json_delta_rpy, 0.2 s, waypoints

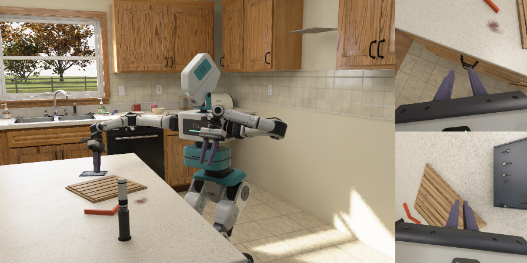R 567 -395 56, 33 37 -87, -84 -31 -45, 11. L 419 268 172, 42 0 -91, 0 -100 0, 40. Base. Camera 1758 1255 594, -78 -60 -16, -61 79 -1

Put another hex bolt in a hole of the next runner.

{"right": {"position": {"x": -26.8, "y": -31.9, "z": -1.1}, "rotation": {"roll": -1.5, "pitch": 10.4, "yaw": -16.7}}, "left": {"position": {"x": -0.1, "y": -0.2, "z": -0.8}}}
